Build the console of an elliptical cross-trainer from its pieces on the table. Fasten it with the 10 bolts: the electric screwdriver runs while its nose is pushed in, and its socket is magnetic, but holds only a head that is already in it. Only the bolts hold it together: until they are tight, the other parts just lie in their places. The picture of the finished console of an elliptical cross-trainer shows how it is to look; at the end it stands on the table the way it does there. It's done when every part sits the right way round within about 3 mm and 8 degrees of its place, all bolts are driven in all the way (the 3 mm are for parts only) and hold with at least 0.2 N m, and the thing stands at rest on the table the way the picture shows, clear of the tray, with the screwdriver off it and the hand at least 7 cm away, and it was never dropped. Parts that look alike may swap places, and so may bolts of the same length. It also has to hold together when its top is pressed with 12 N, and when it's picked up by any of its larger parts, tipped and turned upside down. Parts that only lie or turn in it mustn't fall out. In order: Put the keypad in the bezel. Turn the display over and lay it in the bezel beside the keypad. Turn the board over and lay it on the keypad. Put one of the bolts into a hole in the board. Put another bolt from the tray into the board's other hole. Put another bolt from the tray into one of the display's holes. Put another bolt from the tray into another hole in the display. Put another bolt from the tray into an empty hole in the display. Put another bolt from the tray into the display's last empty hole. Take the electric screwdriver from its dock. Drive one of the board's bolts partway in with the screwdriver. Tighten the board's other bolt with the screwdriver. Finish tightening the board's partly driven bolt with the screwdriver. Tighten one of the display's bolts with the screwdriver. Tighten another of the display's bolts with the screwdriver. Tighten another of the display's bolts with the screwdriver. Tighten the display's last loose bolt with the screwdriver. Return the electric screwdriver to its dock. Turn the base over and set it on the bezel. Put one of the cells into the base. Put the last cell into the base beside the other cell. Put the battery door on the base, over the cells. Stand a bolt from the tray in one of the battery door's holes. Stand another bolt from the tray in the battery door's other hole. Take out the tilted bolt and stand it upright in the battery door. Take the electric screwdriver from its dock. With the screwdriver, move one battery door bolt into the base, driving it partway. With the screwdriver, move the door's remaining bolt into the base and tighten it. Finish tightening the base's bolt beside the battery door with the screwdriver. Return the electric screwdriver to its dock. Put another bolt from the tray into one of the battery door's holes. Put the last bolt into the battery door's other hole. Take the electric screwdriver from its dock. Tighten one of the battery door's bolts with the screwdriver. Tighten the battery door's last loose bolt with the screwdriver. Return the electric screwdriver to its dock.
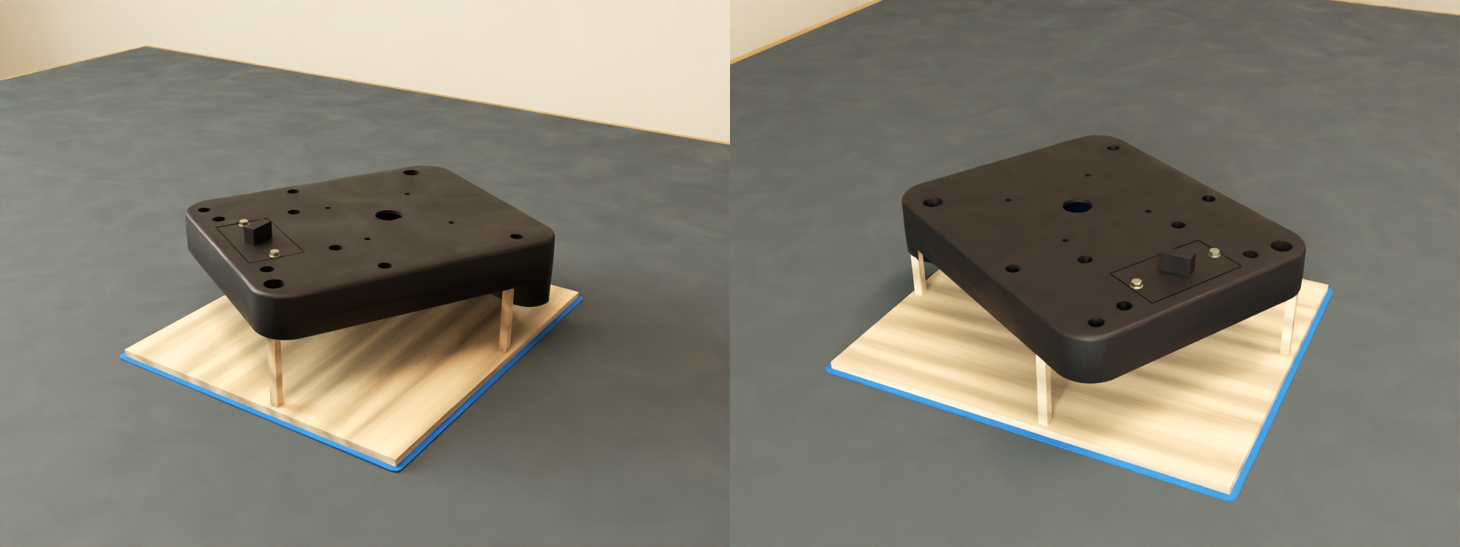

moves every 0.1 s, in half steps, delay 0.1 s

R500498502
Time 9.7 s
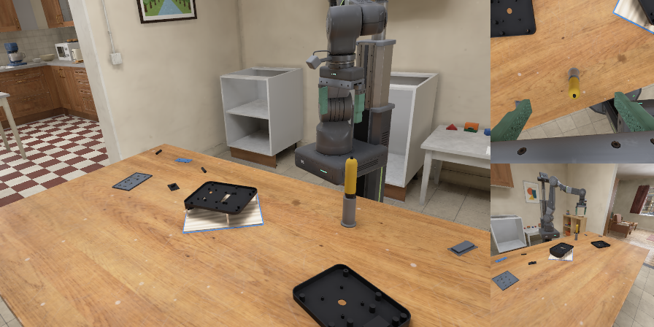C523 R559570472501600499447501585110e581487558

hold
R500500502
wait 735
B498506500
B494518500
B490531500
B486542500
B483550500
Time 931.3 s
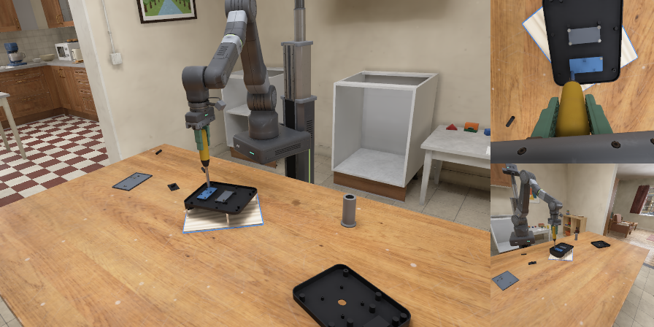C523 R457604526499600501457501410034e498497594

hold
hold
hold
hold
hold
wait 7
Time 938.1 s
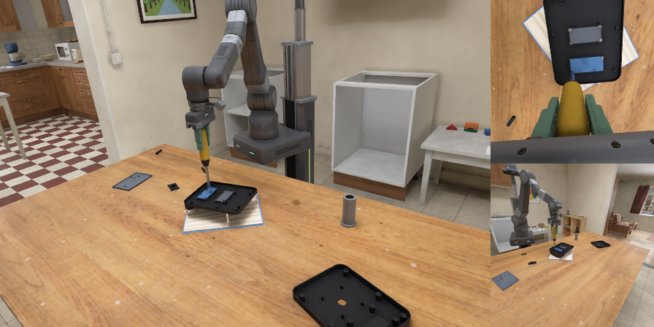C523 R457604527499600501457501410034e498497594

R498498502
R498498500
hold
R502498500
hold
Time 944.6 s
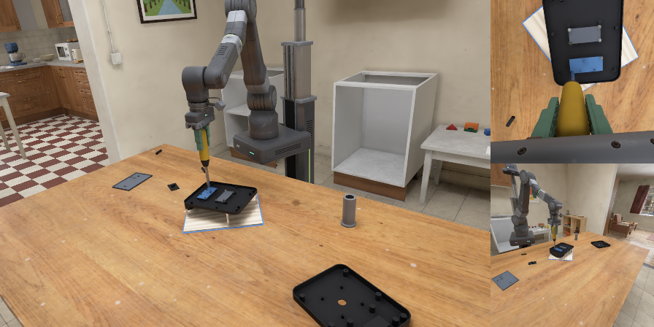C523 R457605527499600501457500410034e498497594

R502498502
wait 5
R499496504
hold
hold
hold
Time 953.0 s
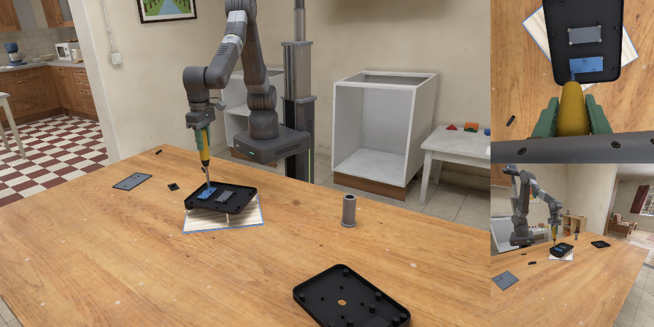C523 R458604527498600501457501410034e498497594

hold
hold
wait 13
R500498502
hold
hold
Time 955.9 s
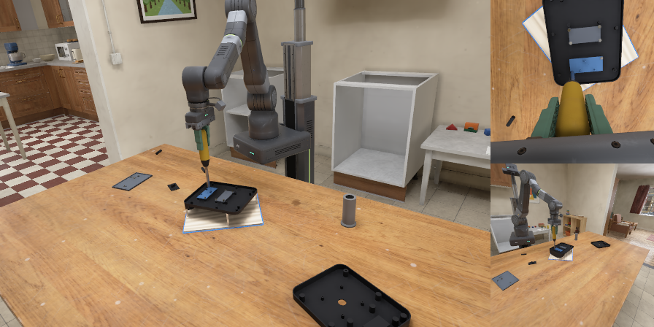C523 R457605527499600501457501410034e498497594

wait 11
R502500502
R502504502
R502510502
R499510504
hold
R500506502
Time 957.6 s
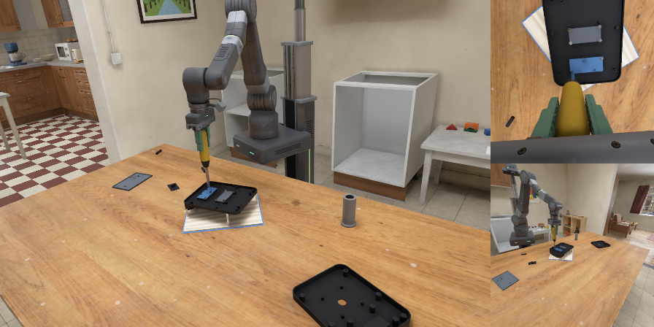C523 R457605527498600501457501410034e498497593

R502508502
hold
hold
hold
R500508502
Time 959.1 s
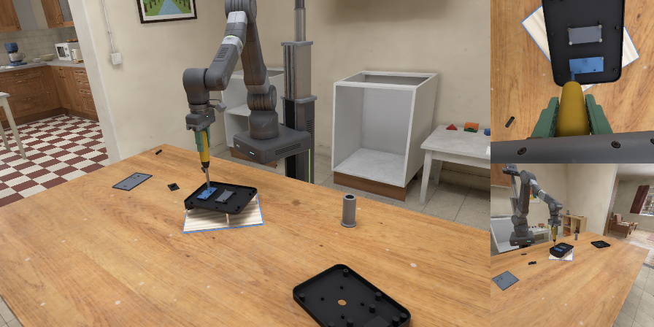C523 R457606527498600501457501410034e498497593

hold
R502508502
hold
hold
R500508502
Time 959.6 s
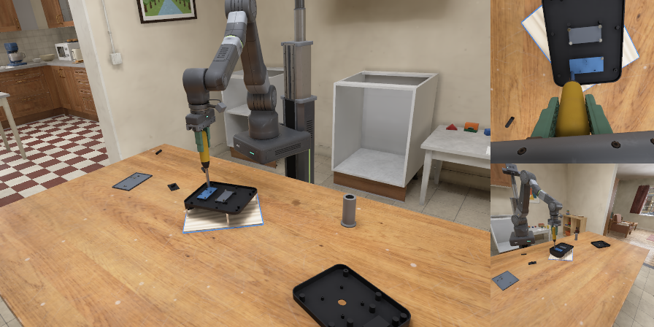C523 R457606527498600501457500410034e498497593

hold
hold
hold
hold
R502508502
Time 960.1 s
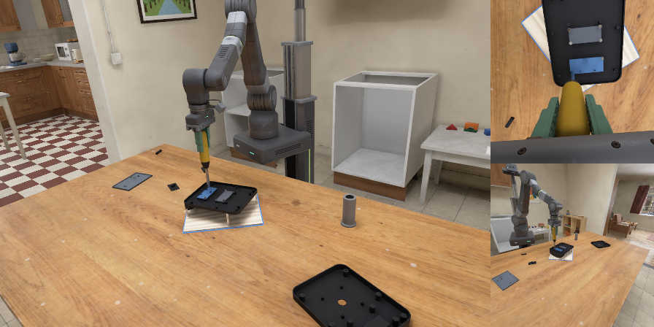C523 R457606527499600501457501410034e498498593

hold
hold
hold
R499508504
hold
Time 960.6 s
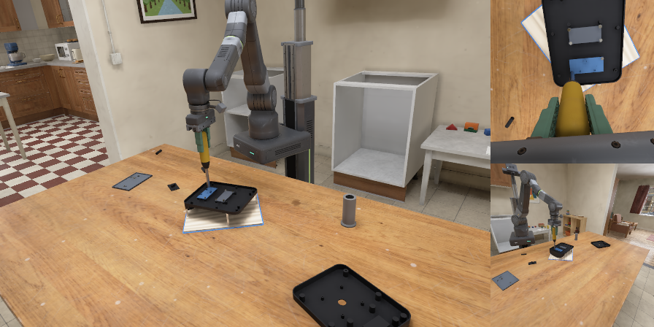C523 R457606527498600501457501410034e498498593

hold
hold
hold
R502508502
hold
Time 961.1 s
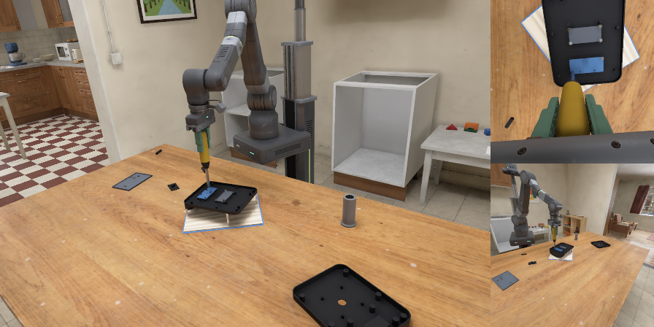C523 R457606527499600501457500410034e498498593

hold
hold
hold
hold
hold
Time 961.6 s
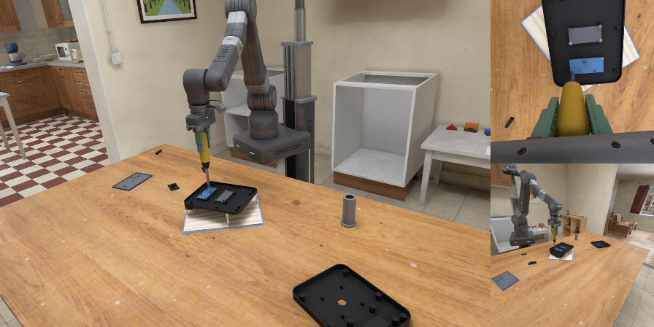C523 R457606527498600501457500410034e498498593

hold
hold
hold
hold
hold
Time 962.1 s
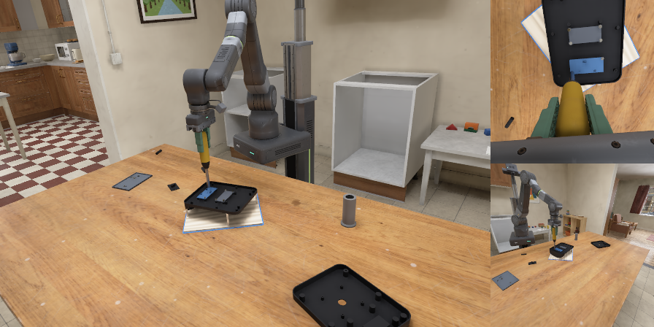C523 R457606527498600501457500410034e498498593

hold
hold
hold
hold
R500502502500496498500
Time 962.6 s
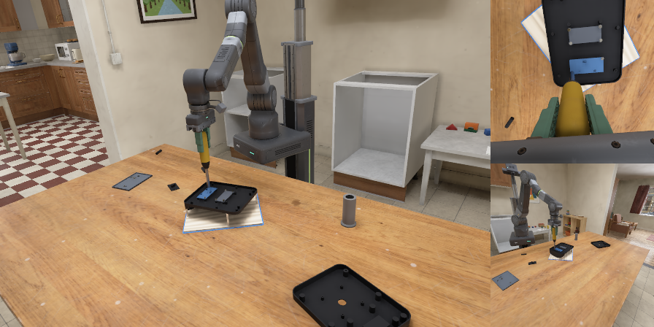C523 R457606527498600501457500410034e498498593

R500498502500494498500
R500498502498496500500
R502498502
R502496502
R502496502
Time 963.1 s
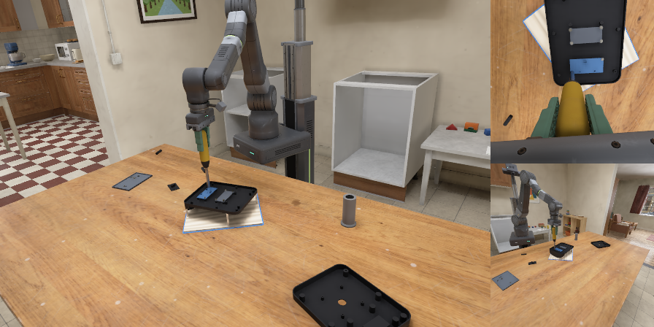C523 R457605527498600501460501408034e498497593

R500494502
hold
R500492502
hold
R502486502
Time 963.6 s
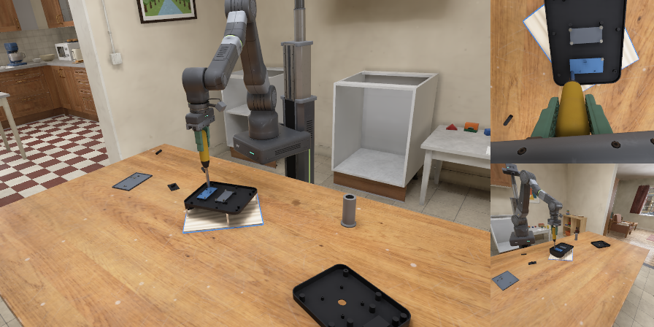C523 R457605527499600501460501408034e498497594

R502482502
R501480504
R500478502
R502474502
R504474503
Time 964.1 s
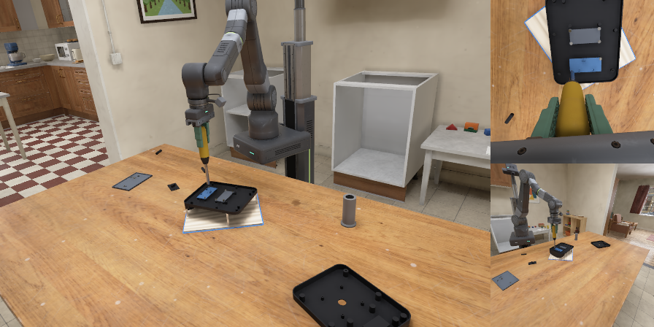C523 R457601526499600501460500408034e499496596

R504480501
R504486501
hold
hold
hold
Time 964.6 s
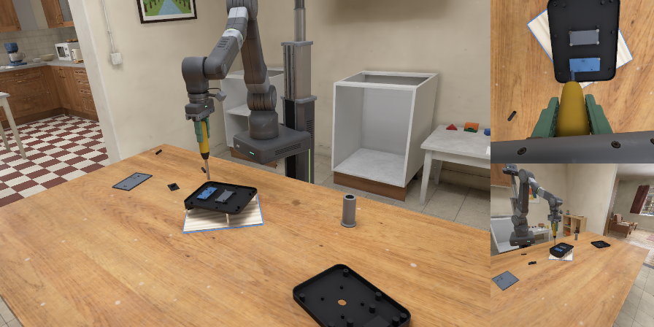C523 R458597526499600501460500408034e499495597

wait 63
R500496500
R497496477500504500500
R493496450500510500500
R490498434500512500500
R489500427500514500500
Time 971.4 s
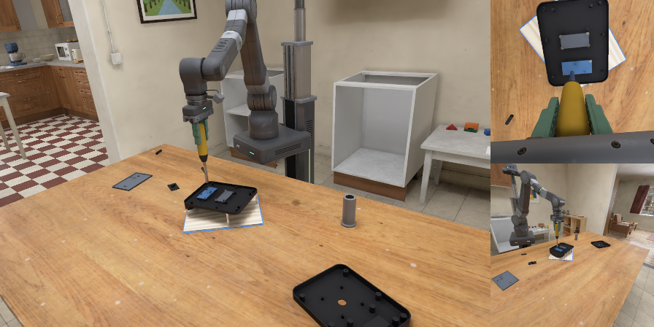C523 R457597518499600501455501411034e498498593

R493502442500514500500
R496506463498510500500
R498516484498508500500
R500524498500506500500
R502524502500504500500
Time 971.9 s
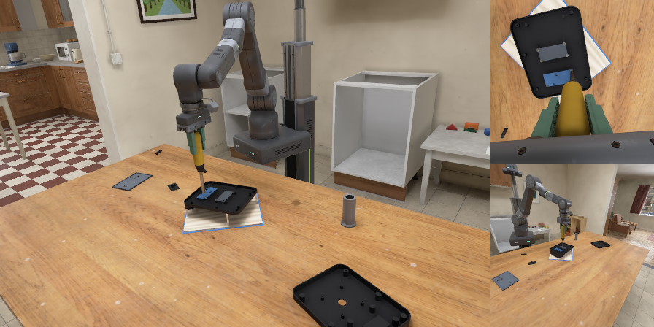C523 R455601506499600501446501416034e496505581

R502516502498504500500
R502506502
hold
hold
hold
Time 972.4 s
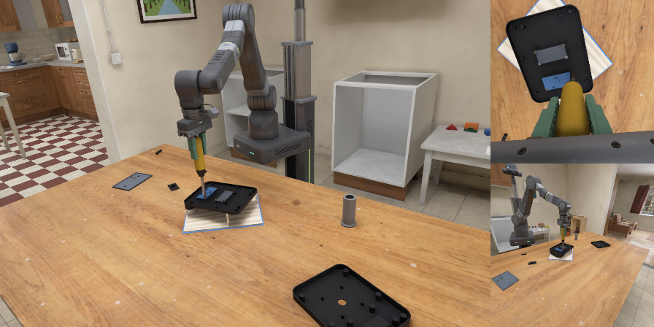C523 R456604506500600501444501417034e495506580

hold
hold
hold
hold
hold
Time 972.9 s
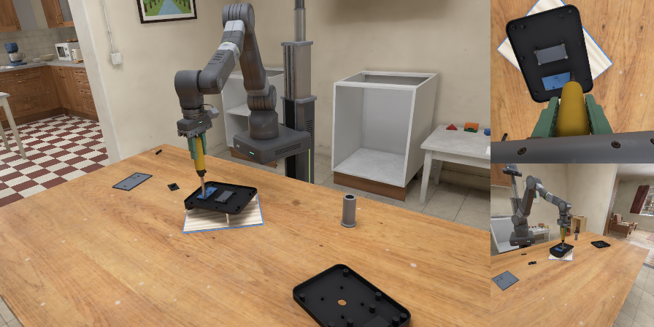C523 R456604506500600501444501417034e495506580

hold
hold
hold
hold
hold
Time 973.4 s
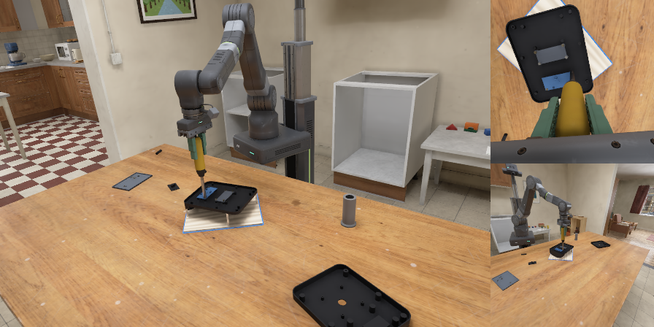C523 R456604506500600501444501417034e495506580

hold
hold
hold
hold
hold
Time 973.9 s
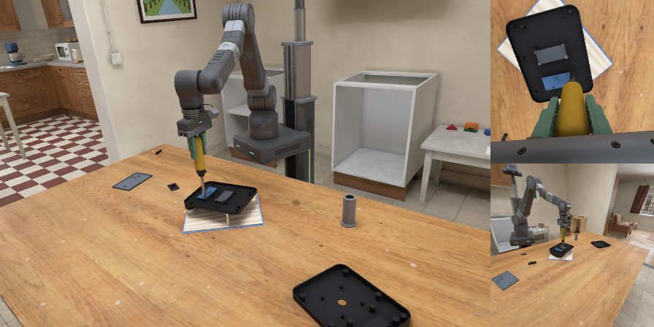C523 R456604506500600501444501417034e495506580

hold
hold
hold
hold
hold
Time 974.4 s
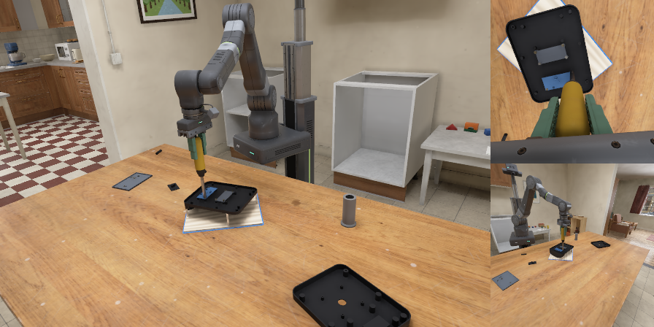C523 R456604506500600501444501417034e495506580

hold
hold
hold
hold
hold
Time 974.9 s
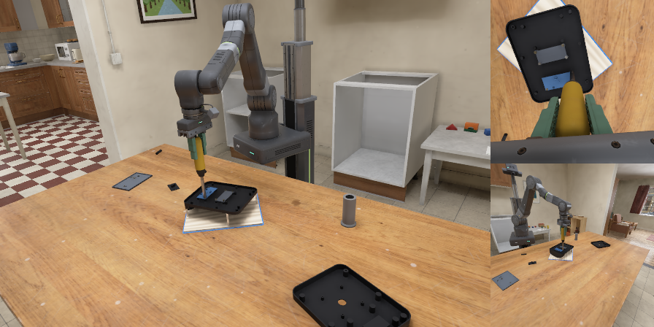C523 R456604506500600501444501417034e495506580

hold
hold
hold
hold
hold
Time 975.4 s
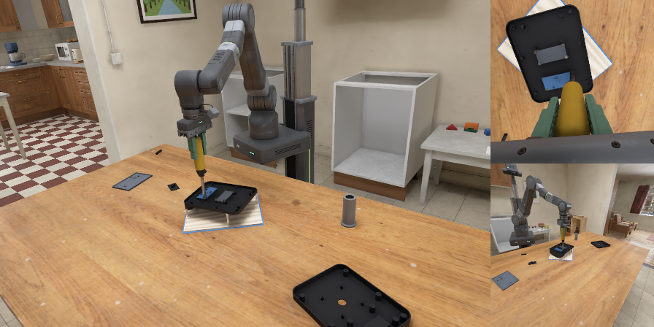C523 R456604506500600501444501417034e495506580

hold
hold
hold
hold
hold
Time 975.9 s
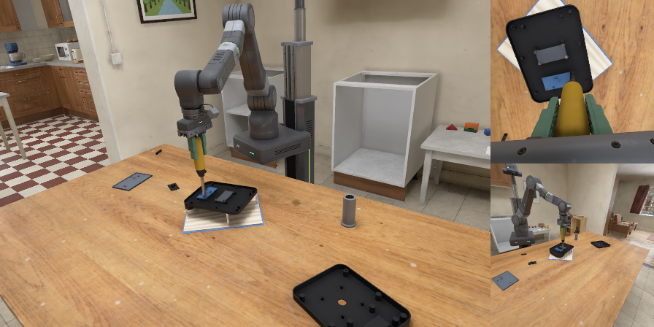C523 R456604506500600501444501417034e495506580

hold
hold
hold
hold
hold
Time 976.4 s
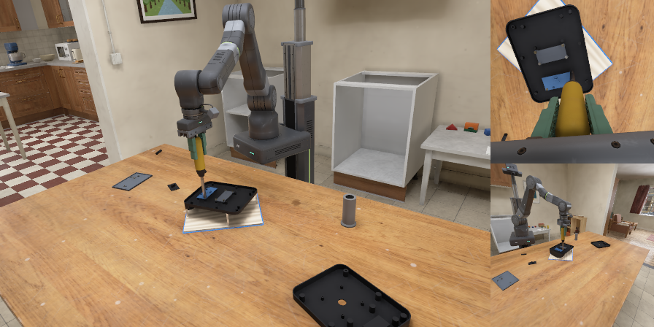C523 R456604506500600501444501417034e495506580

hold
hold
hold
hold
hold
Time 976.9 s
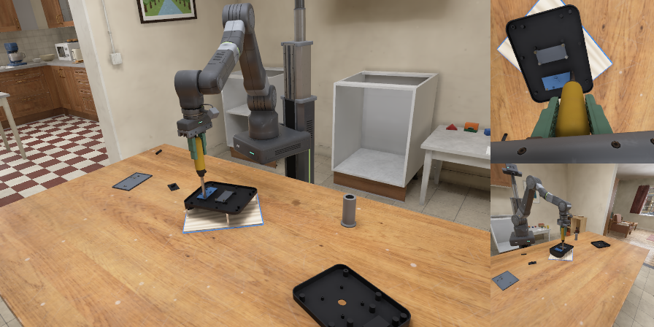C523 R456604506500600501444501417034e495506580

hold
hold
hold
hold
hold
